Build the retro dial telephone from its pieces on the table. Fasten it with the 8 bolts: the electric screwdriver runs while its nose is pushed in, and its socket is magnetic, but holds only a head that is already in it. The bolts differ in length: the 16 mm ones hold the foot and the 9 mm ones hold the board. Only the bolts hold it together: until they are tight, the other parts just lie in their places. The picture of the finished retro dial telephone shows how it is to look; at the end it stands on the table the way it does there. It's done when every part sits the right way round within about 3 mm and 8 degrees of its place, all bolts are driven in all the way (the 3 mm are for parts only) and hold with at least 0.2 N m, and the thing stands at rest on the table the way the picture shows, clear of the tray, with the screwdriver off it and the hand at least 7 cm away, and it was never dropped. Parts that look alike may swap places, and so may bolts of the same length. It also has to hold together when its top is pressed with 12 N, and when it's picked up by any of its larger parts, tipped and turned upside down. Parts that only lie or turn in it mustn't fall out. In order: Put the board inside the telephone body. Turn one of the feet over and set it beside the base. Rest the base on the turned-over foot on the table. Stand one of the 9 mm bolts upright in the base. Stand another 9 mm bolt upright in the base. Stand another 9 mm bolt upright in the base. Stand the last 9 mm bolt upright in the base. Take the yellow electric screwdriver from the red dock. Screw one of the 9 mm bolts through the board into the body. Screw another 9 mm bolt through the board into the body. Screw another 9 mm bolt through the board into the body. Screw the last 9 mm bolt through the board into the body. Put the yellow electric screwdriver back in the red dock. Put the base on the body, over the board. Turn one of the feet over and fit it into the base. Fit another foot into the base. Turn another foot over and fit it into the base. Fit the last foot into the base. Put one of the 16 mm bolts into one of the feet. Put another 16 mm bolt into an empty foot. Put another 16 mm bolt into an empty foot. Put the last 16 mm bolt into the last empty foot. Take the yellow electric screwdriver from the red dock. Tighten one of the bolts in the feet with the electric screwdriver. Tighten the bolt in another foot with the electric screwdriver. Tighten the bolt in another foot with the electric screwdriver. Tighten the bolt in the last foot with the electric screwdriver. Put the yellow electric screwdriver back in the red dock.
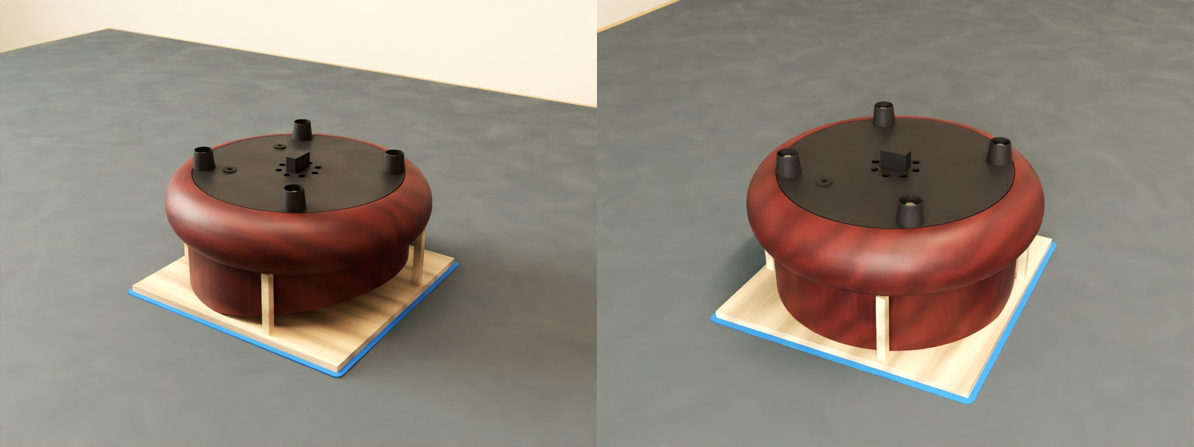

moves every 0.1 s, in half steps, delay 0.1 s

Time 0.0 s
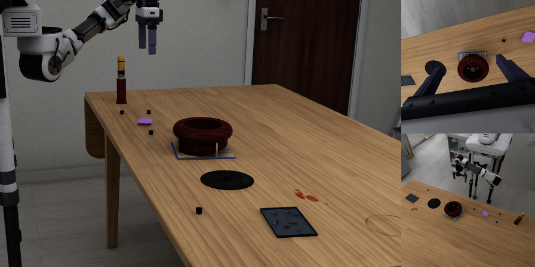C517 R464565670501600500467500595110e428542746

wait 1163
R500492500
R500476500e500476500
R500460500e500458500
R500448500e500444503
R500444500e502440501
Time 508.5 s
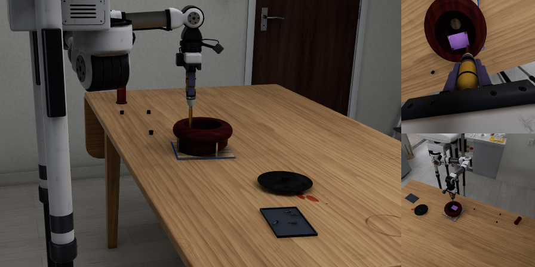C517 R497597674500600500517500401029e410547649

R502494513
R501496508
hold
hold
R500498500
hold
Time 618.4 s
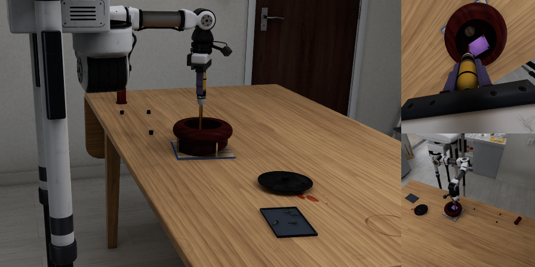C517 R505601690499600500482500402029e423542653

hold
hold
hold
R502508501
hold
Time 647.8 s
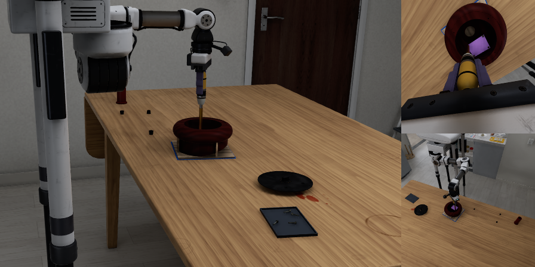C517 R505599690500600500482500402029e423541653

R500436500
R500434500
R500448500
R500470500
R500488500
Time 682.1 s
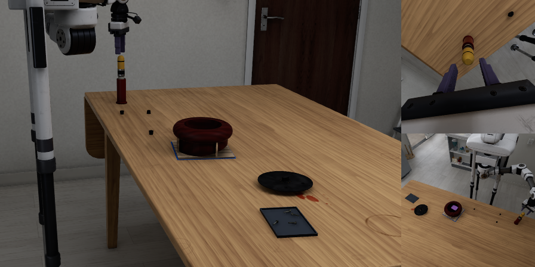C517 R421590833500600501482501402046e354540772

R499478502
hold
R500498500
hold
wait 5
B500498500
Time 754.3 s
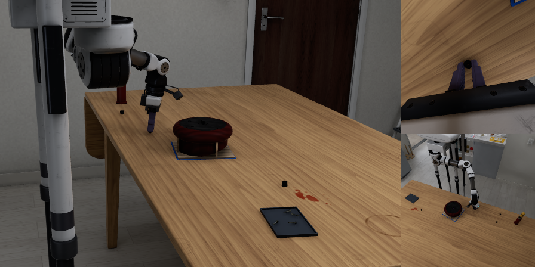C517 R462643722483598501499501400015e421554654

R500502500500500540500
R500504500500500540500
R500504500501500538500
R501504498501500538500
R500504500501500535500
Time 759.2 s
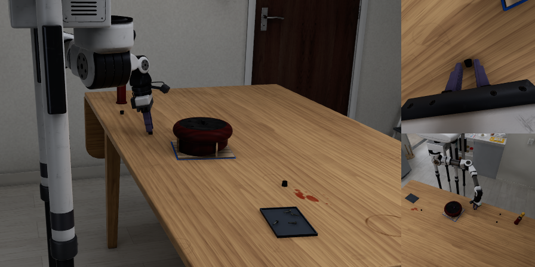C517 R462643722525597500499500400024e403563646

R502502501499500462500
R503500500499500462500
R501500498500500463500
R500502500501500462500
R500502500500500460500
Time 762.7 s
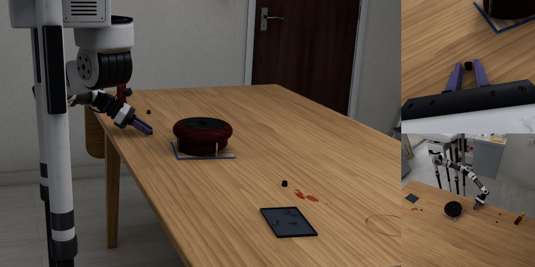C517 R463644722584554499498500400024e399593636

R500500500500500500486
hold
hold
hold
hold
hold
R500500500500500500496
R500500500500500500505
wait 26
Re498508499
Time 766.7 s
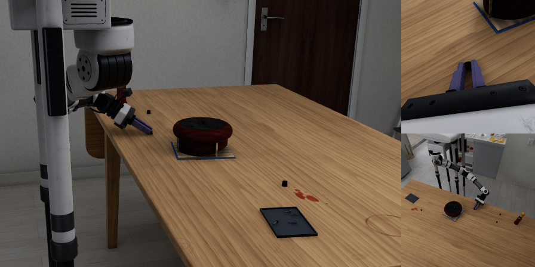C517 R463644722584553499499500400014e402599634

R504476498499500502500
R512462489501500508500
R523448480500500516500
R530436471500500524500
R537428463501500530500e466456497
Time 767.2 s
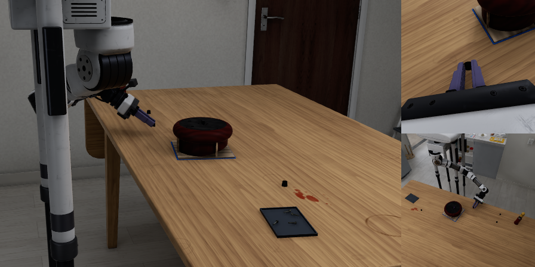C517 R467633718578562499499500400014e396594632

R541422459501500533500
R545422460500500534500
R549434458500500537500
R552448455500500537500e509428529
R551464454500500537500
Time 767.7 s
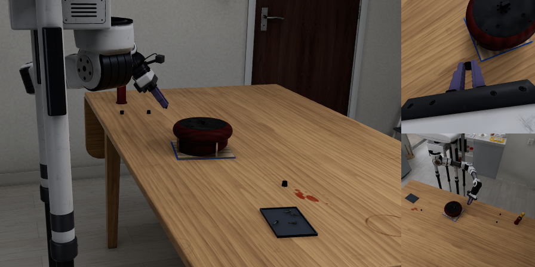C517 R480614707554584500499501400014e392576637

R549476452501502538500
R548486454501502538500
R549492455501500538500
R549498455500500540500
R548500454499500538500
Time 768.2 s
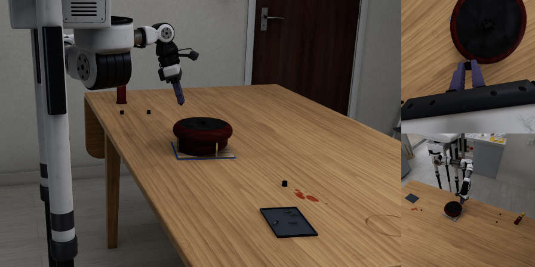C517 R493611695521598500499501400014e404559647

R546502455500500537500
R548504454501500538500
R546506453501500538500
R546508453501500538500
R546512453501500538500
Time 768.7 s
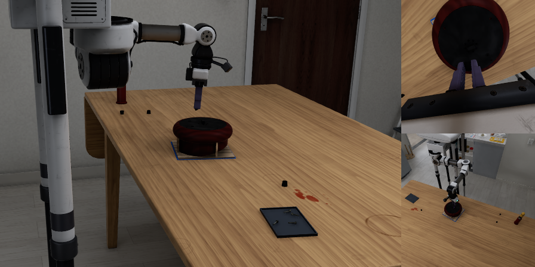C517 R505612683487599501499501400014e427548656

R549516452500500540500
R551520454500500540500e624476507
R548522457501500535500e626464495
R541520464501500530500e610470489
R531520474500500524500
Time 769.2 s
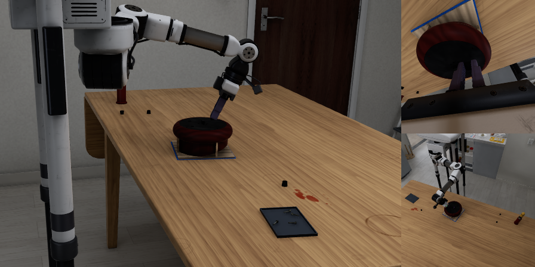C517 R518617672455589501499501400014e458542657

R517522486501500514500
R505526494
hold
R500504500
hold
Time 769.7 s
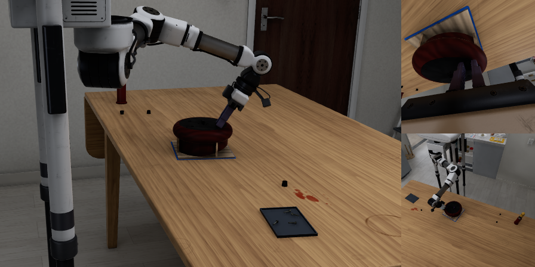C517 R520622670449586501499501400014e464544656

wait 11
R498502499
hold
R497504500
R499504502
R499504502
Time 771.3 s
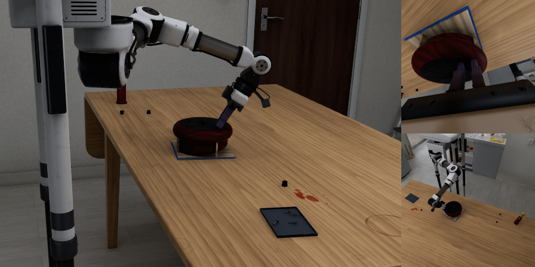C517 R520622670449586501499501400014e464544656

R500504500
hold
R500500500
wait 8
R500500500500500500514
R500500500499500502508
hold
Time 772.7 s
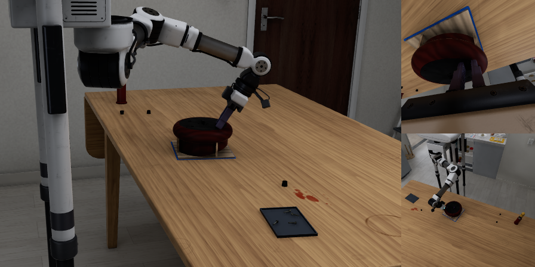C517 R520623670449586501499501400014e464544656

hold
hold
hold
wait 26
R500494500
R501486498e500482497
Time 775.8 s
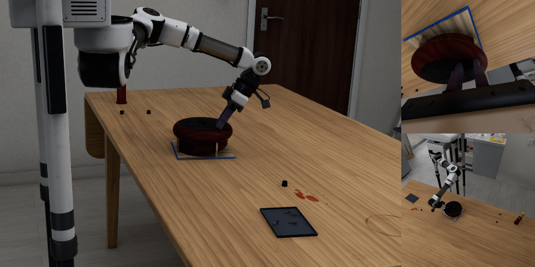C517 R520622670449586501499500400022e464544656

R505478491500500497500
R515478476500500494500
R529490457501500490503
R544510437500500484500
R551524425499500480500
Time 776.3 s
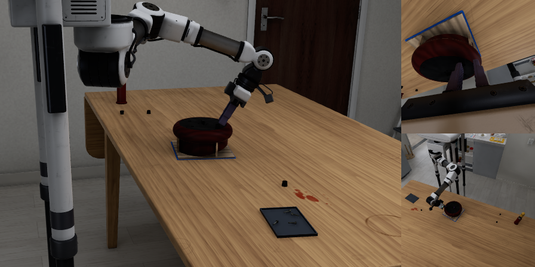C517 R524619663454589501499501400022e465541656

R558528421500500479500
R561528420500500479500
R562528416499500480500
R563526415497500479500
R565526419498500477500
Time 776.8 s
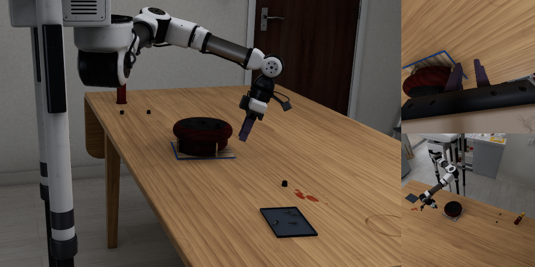C517 R540626642471596501499501400025e472546655

R564528420500500479500
R562528419500500479500
R561528420500500479500
R560528422500500479500
R553528429499500480500
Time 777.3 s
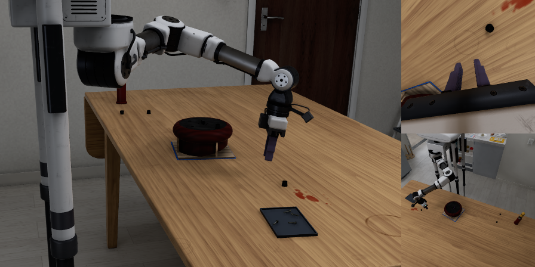C517 R557633620490599501499501400025e483551652

R543528442497500485500
R528528461499500489500
R513526482
R502518494
R500508500
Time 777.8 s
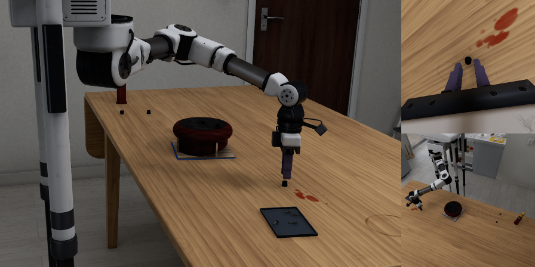C517 R566641610500600500499500400025e489556649

R499502502
hold
hold
R500500500
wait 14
R500502500
R499508502
R499514502
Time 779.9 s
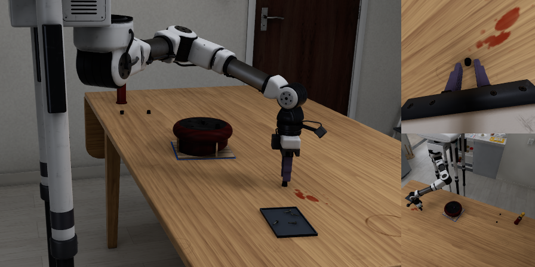C517 R565641610500600500499500400025e489556649

R500518500
R500520500
R500516500
R500510500
hold
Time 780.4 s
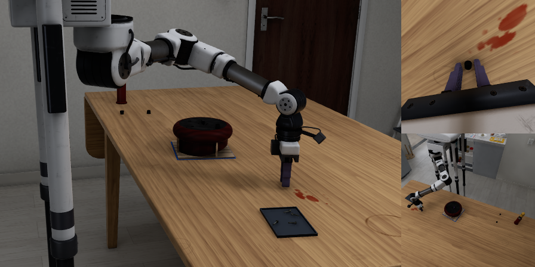C517 R565646610500600500499500400025e489558649

R500502500
R500500500500500500485
hold
hold
hold
hold
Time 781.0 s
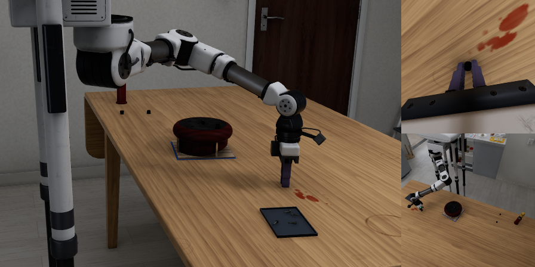C517 R565646610500600500499500400015e489559649

hold
R500500500500500500495
R500500500500500500504
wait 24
R500498500
R500488500
R497474503
R485458514
R471444525
R456432536
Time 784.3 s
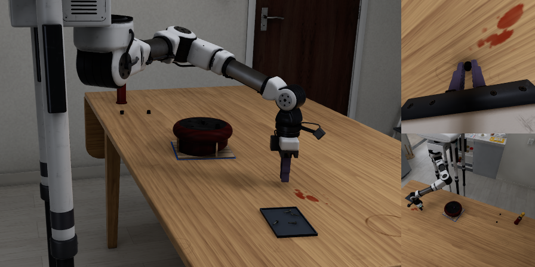C517 R563639612500600501499501400015e484553651

R446428544
R444430549
R441434552
R436446559
R432458563
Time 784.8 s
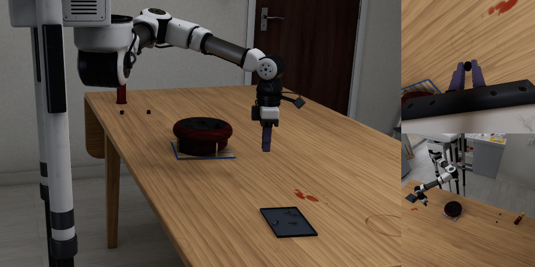C517 R549621624500600500499500400015e463542656

R428472565
R425482565
R424488567e406498498
R424494569
R424502569
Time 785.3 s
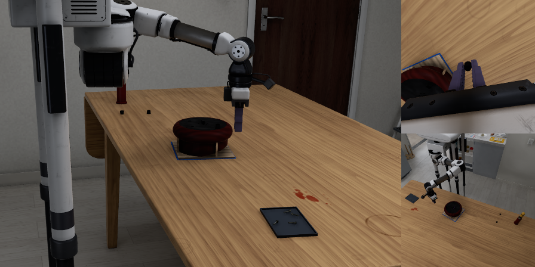C517 R529615641500600500499500400015e438539656

R424506569
R424508567
R424508567
R423510568
R426514568
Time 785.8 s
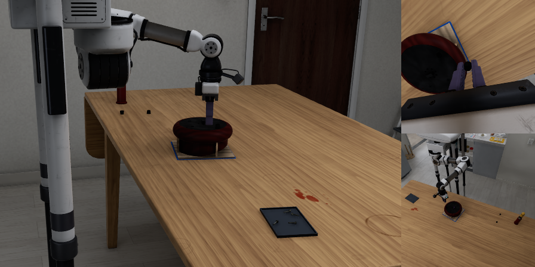C517 R508617659500600500499500400015e418540651

R436516559
R449516546
R471518528
R489518509
R499512502
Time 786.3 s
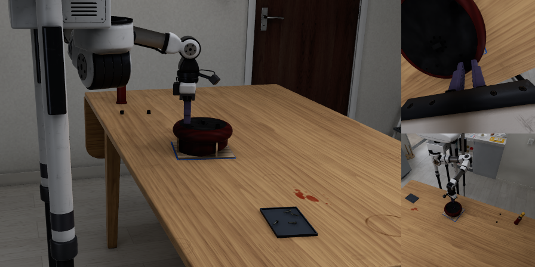C517 R495621671500600500499500400015e410543648

hold
hold
hold
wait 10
R500502500
R502504501
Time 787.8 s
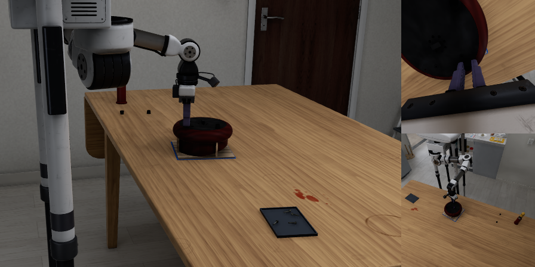C517 R495622671500600501499501400015e410543649

R502504501
R501506498
R501506498
hold
R500502500
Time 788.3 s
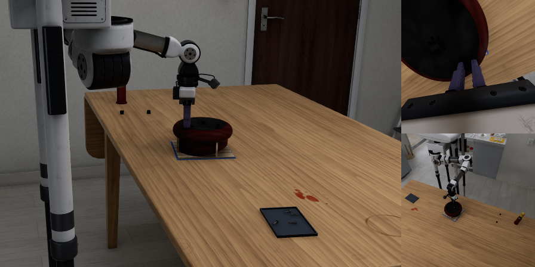C517 R495624671500600501499501400015e410544649

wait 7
R500500500500500500514
R500500500500500500507
hold
hold
hold
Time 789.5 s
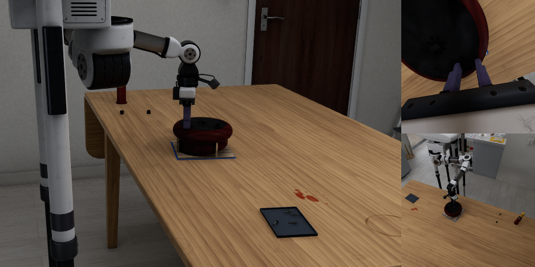C517 R495624671500600501499501400029e410544649

hold
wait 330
R500498500
R500488500
R500474500
R501458498
